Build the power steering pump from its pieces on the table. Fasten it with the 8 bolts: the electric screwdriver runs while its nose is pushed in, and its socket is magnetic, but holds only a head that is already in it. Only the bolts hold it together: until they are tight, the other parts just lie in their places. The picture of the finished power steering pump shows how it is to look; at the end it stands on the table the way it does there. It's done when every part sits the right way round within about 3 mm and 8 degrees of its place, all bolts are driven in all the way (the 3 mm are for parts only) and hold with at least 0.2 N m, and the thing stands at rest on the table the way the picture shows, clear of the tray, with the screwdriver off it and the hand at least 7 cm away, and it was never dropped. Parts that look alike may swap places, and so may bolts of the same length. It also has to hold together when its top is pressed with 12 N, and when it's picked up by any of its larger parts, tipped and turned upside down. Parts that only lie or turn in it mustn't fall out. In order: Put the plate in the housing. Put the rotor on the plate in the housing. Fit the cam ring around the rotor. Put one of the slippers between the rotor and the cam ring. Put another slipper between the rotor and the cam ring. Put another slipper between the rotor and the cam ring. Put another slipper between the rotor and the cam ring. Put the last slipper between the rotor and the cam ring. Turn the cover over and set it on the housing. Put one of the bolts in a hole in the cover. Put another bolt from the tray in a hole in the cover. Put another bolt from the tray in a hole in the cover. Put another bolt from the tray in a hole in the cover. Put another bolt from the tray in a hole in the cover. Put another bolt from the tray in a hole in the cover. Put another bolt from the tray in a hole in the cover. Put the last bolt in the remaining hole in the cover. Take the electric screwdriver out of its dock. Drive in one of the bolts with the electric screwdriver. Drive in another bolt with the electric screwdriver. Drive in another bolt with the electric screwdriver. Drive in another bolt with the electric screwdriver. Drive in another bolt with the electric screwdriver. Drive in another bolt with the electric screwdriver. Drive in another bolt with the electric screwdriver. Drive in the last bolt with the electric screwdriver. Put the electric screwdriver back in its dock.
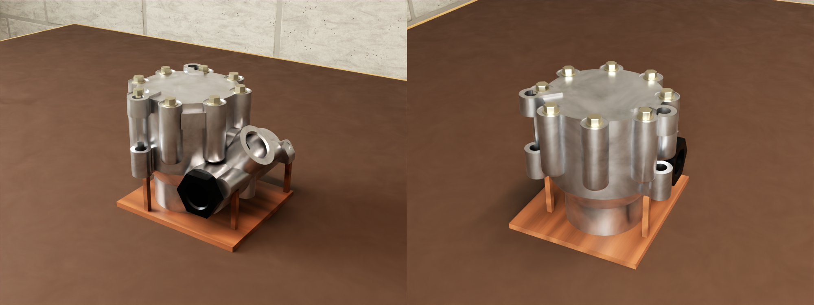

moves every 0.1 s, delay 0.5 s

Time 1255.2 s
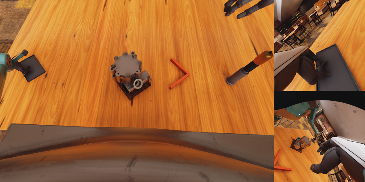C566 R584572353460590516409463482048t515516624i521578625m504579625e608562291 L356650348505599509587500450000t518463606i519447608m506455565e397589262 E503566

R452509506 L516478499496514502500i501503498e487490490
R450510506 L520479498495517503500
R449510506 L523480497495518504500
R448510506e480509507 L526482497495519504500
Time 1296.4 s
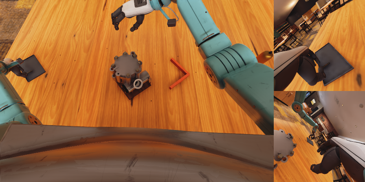C566 R493595363461591516409463482048t515516624i521578625m504579625e563572300 L361645341507599508571500429005t518467606i518439608m507457574e419602264 E503566

L501507500
L500503500
hold
hold
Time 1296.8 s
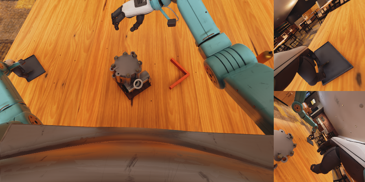C566 R493595363461591516409463482048t515516624i521578625m504579625e563572300 L361648341507600507571500430005t518467606i518439608m507457574e419602264 E503566

hold
hold
Lt500501500
hold
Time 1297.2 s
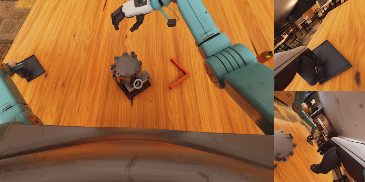C566 R493595363461591516409463482048t515516624i521578625m504579625e563572300 L361650341507600507572500430005t518467606i518439608m507457574e419602264 E503566

hold
Lt500498500i500501500
Lt500495500i501505500
L500501500
Li501505500
L500498500i500505500
Lt500499500i500505500
L500502500t500502499i500500499
Lt500500498i500501498m500500498
Lt500499498m500500497
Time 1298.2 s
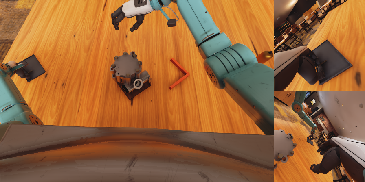C566 R493595363461591516409463482048t515516624i521578625m504579625e563572300 L361650341507600507572500430000t518464606i519443608m507457574e419602264 E503566

Lt500497499i500502499m500500497
Li500502500m500500497
Lm500500497
Lm500500497
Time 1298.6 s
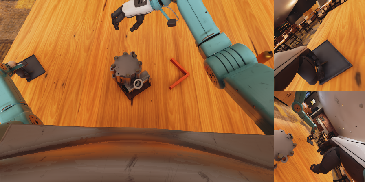C566 R493595363461591516409463482048t515516624i521578625m504579625e563572300 L361650341507600507572500430000t518464606i519446607m507457574e419602264 E503566

Li500502499m500500497
hold
Lm500499498
hold
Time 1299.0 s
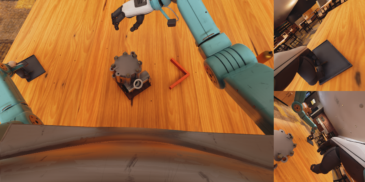C566 R493595363461591516409463482048t515516624i521578625m504579625e563572300 L361651341507600507572500430000t518463605i519446607m507457570e419602264 E503566

hold
hold
hold
hold
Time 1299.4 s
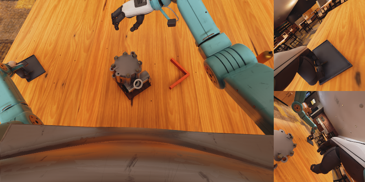C566 R493595363461591516409463482048t515516624i521578625m504579625e563572300 L361651341507600507572500430000t518463605i519446607m507457567e419602264 E503566

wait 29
R504500498500501500500 L501498501
R508500495500502500500 L501495501
R516501491500504500500 L503488500499502501500
R524501487500507500500 L505483500499504502500
R532501481500509500500e540522479 L510478499498507503500
R539502476500511500500 L516474498496510505500e504503496
R544502473499512500500 L522472498496513506500
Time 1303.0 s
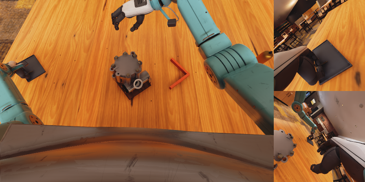C566 R493594362461591516409463482048t515516624i521578625m504579625e564573300 L361650341507600507572500430000t518463605i519446607m507456566e419602264 E503566

R545502472499513500500 L527471498496515507500
R544502472500512500500 L530473497495517508500
R543502473500512500500 L533475497495517508500
R538502476499510500500 L535478496496517508500
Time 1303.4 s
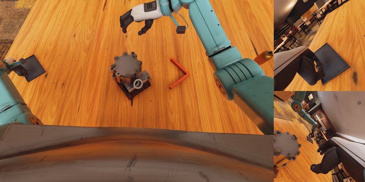C566 R503595357463591520407464491048t515516624i521578625m504579625e575581294 L363644341505600505568501426000t518463605i519446607m507456566e420602263 E503566

R532502481499509500500 L537479496497517509500
R523502487500506499500 L537481496497518509500
R515501492500504499500 L538483496497518509500
R507500496 L538484496498517509500
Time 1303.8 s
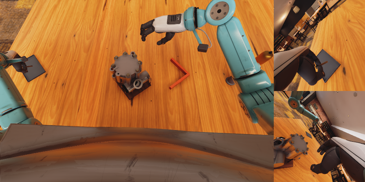C566 R521596346467591527407464508048t515516624i521578625m504579625e594589279 L374632340494600499551502414000t518463605i519446607m507456566e421604259 E503566

L539485495499517509500i500503499
L540485495500517509500
L540487495500517509500t501498499
L540488495501517509500
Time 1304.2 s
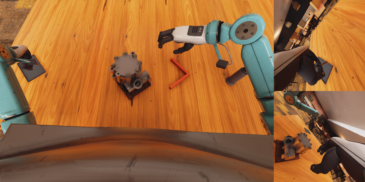C566 R535596338471591530409464521048t515516624i521578625m504579625e606590266 L388623338480598497527503404000t518463605i519446607m507456566e422606254 E503566

L539490494501517509500
L539490494502517509500
L540490494503518509500
L540491494504518509500e504502493
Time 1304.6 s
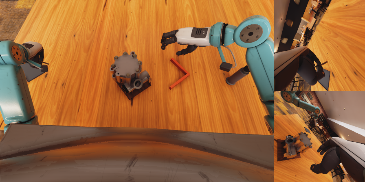C566 R537596336472591531409465522048t515516624i521578625m504579625e607590264 L404616336466594502502503400000t518464606i519447607m507456566e423607250 E503566

L540492494504517508500
L541493493504517508500
L541492493505517508500
L540493493505517507500
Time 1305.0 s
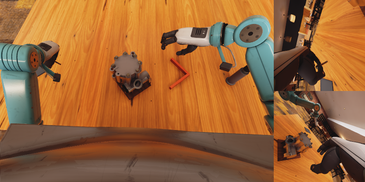C566 R537596337472591531409465522048t515516624i521578625m504579625e607590264 L421611334456589514477504403000t518464606i519447607m507456566e424607247 E503566

L540495494506517507500
L540496494507517507500
L540497493507518506500
L540498493507518506500
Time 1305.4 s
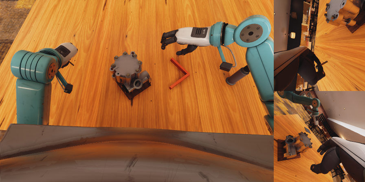C566 R537596336472591531409465522048t515516624i521578625m504579625e607590264 L437607332450581531453505412000t518464606i519447607m507456566e425608244 E503566

L540499493507517506500
L538500494508517505500
L536502494508516504500t500497500
L530506494507514503500
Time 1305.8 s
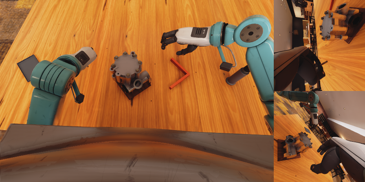C566 R537596336472591531409465522048t515516624i521578625m504579625e607590264 L455604330451572550432505427000t518464606i519447607m507456566e426608242 E503566

L525508496505512502500
L518509498504509501500t500497499
L511509499503505501500
L505508499
